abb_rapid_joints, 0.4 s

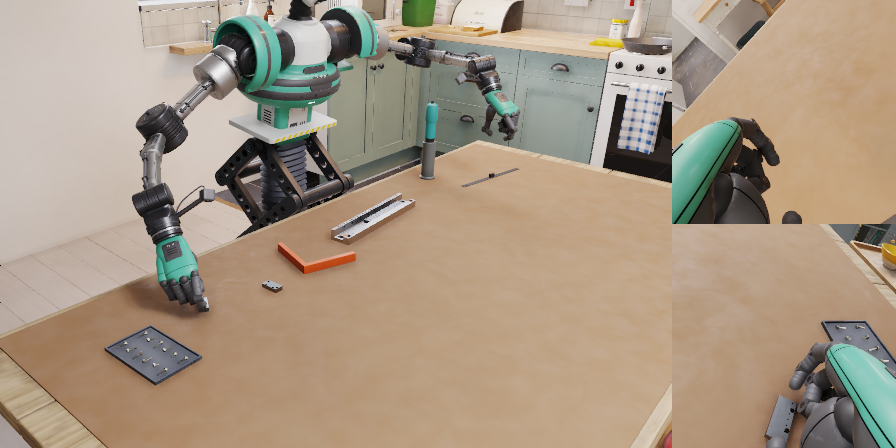R joints -2 59 20 62 81 -47 -4, 437 -671 14, 18 27 -95, 83 -55 0, 29, tips 16 16 107, 16 78 107, 6 43 75, -10 40 66, -21 39 59. L joints 38 75 -33 110 69 -57 16, 518 333 142, 0 0 -100, -97 25 0, 29, tips 16 -17 107, 16 -77 108, 7 -44 74, -10 -40 66, -21 -39 60. Torso joints 233. Base. Camera 1334 -1307 658, -60 69 -41, 75 66 1
T_ROB_R: MoveAbsJ [-1.9,59.2,20.1,62.4,80.5,-46.9,-3.5], vmax, fine, tool0;
T_ROB_R: g_MoveTo 29.3;
T_ROB_R: Set_thumb [15.7,16.2,106.8];
T_ROB_R: Set_index [16.0,77.7,107.3];
T_ROB_R: Set_middle [6.1,43.2,74.5];
T_ROB_R: Set_ring [-10.1,40.3,65.8];
T_ROB_R: Set_little [-21.2,38.9,59.5];
T_ROB_L: MoveAbsJ [38.3,75.3,-32.6,110.1,68.5,-57.0,15.6], vmax, fine, tool0;
T_ROB_L: g_MoveTo 28.6;
T_ROB_L: Set_thumb [16.3,-17.0,106.9];
T_ROB_L: Set_index [16.5,-77.4,107.9];
T_ROB_L: Set_middle [6.5,-43.7,74.0];
T_ROB_L: Set_ring [-9.6,-39.8,65.8];
T_ROB_L: Set_little [-21.0,-39.3,59.8];
Set_torso [233.3];
Set_base [0.0,0.0,0.0];

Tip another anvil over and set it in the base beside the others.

T_ROB_R: MoveAbsJ [-0.5,58.5,19.0,60.9,80.5,-46.3,-4.8], vmax, fine, tool0;
T_ROB_R: Set_thumb [16.3,16.3,106.6];
T_ROB_R: Set_index [15.6,77.6,107.2];
T_ROB_R: Set_middle [6.2,43.2,73.8];
T_ROB_R: Set_ring [-10.1,40.4,65.5];
T_ROB_R: Set_little [-21.0,38.9,59.6];
T_ROB_L: g_MoveTo 28.7;
T_ROB_L: Set_thumb [16.2,-17.4,106.9];
T_ROB_L: Set_index [16.5,-76.7,107.9];
T_ROB_L: Set_middle [6.5,-43.7,74.1];
T_ROB_L: Set_ring [-9.6,-39.9,65.9];
T_ROB_L: Set_little [-20.9,-39.6,59.5];
Set_base [0.0,0.2,0.0];
